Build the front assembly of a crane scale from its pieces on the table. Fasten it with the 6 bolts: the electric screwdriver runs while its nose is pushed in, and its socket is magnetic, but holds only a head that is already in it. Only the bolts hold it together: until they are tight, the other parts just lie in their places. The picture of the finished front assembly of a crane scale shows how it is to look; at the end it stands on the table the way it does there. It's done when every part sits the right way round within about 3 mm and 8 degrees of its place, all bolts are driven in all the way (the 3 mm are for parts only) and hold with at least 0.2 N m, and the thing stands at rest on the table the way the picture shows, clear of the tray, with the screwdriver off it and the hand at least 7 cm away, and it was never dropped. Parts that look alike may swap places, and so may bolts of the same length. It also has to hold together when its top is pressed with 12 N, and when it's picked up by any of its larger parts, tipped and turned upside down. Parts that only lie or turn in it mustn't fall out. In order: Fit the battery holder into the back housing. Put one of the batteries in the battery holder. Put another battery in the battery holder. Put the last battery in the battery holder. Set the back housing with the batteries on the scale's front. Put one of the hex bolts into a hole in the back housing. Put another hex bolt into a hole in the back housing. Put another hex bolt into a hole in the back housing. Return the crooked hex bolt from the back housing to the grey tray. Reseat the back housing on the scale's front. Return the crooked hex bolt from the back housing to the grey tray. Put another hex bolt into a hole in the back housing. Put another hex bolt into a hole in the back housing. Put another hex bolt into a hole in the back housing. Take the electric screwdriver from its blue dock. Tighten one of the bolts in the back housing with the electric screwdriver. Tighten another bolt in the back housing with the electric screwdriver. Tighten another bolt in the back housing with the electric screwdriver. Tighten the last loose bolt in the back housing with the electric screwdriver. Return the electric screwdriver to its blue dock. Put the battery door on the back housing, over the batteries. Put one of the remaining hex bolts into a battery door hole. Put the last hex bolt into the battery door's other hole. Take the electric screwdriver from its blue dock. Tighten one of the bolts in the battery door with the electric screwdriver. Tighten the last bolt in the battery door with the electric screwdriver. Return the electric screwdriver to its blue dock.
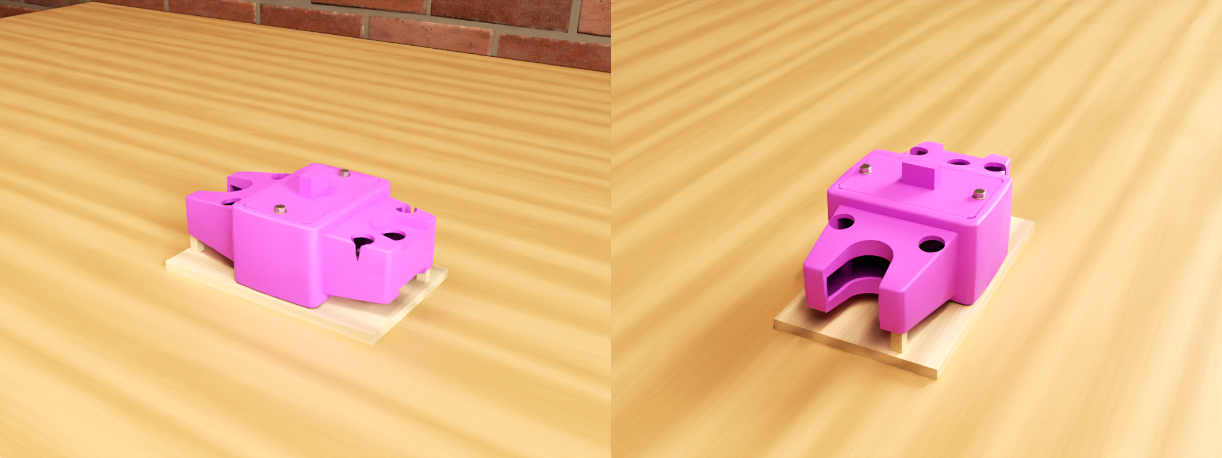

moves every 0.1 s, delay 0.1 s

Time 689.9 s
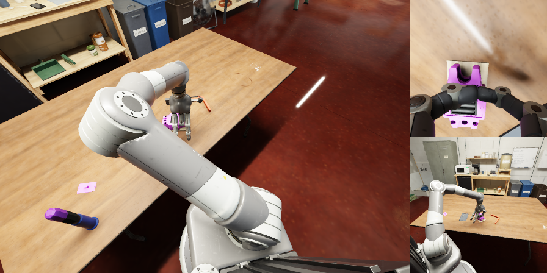C556 R469669390499600504502504400000t500488658i530613666m500506659r470613666e460561298

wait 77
R498497498
R495488494i500501500
R488483488499500501500i500502499r500501499
R479486479498500504500i500502499r500502498
R471492473498500507500
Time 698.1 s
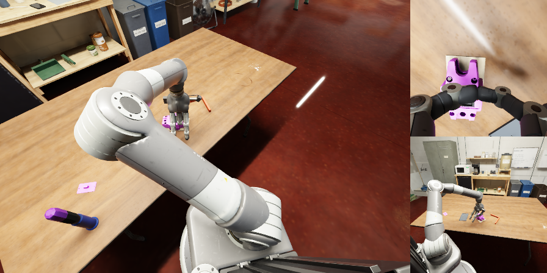C556 R465664386498600503502503400000t500488658i530614665m500506659r470614666e461557292

R467497469498500509500i500502499r500502498
R466500468497500509500t500501500r500502499
R466501468497500509500i500501499r500502499
R466502468497500509500
R467503468497500509500i500501499
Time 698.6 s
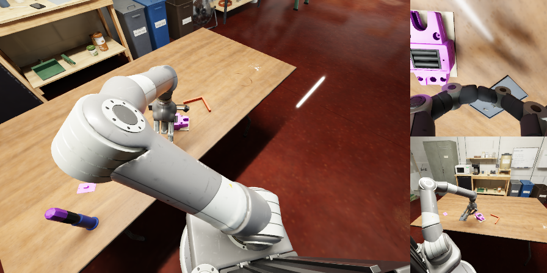C556 R448663370483599499501500400000t500488658i530616664m500506659r470617663e464552282

R469509470497500509500
R473521474497500508500
R481530482498500505500
R489532490
R495527495500500501500
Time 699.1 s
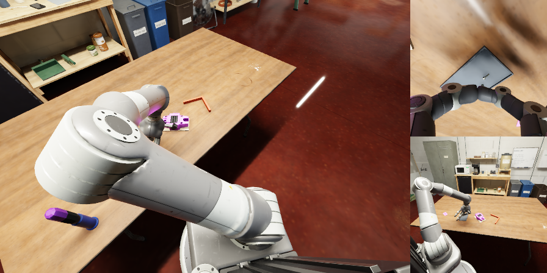C556 R432673355469595494501495400000t500488658i530617663m500506660r470617663e462553278

R498518497
R500511499
R500505500
hold
hold
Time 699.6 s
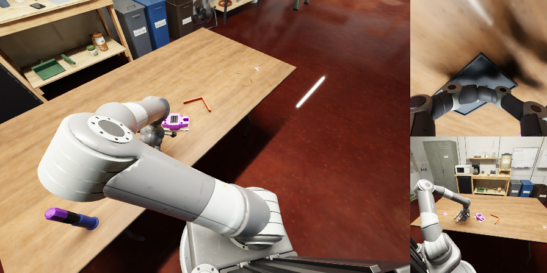C556 R430681354469595495501495400000t500488658i530617663m500506660r470617663e459556279

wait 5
R500501500
R500503500
R500506500
R500508500
R500508499
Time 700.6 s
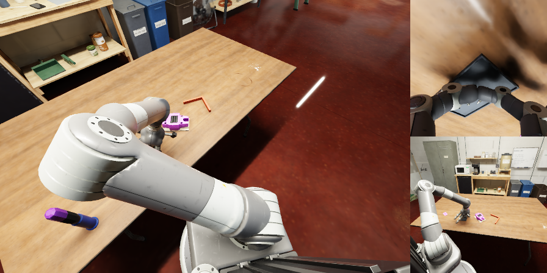C556 R430682354469595495501495400000t500488658i530617663m500506660r470617663e459557279

R500506499
R500504500
Rr500501499
hold
hold
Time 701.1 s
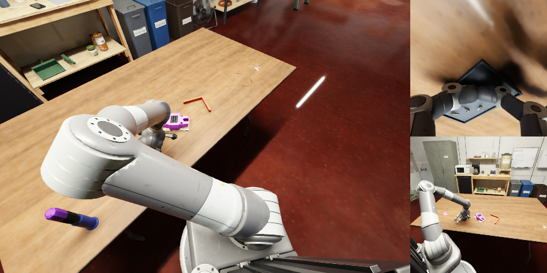C556 R430685354469595495501495400000t500488658i530617663m500506660r470617663e457558280

hold
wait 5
Rt500498500i500502498m500503500r500501499
Rt500494500i500505496m500508501r500504497
Rt500491501i500507494m500511501r500506495
Rt500493500m500509500r500505496
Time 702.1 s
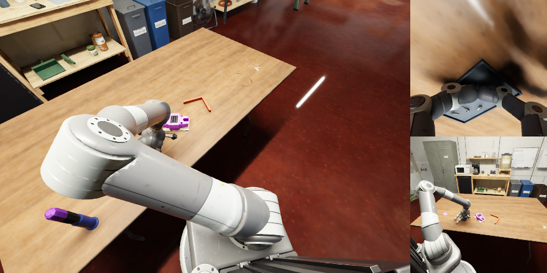C556 R430685354469595495501495400002t500485658i530620660m500511660r470621660e457558280

hold
hold
hold
Rt500497500m500503500
R500495500t500488500m500512500
R500490499500500499500t500482503m500519506
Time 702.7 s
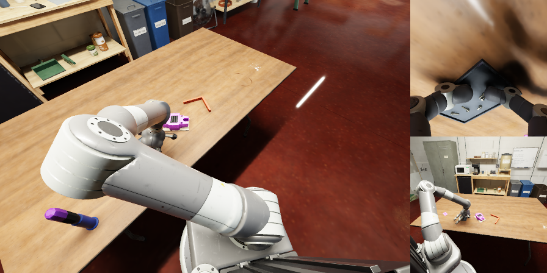C556 R430685354469595495501495400018t500479658i530624657m500520660r470625657e458558280

R500487499501500494500t500481511m500525518
R499487500501499487500t500472518m500521515
R499486501502499481500t500478514m500517509
R500485501503499478500m500510503e480527473
R499486501503500480500e478534475
